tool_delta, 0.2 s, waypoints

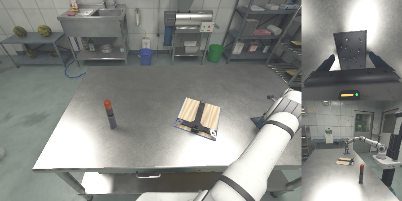R 704 708 540, 0 100 0, 98 0 19, 110. Base. Head 0 43. Camera 731, 0 69 73, 100 0 0

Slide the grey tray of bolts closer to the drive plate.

R500500507 B500500500
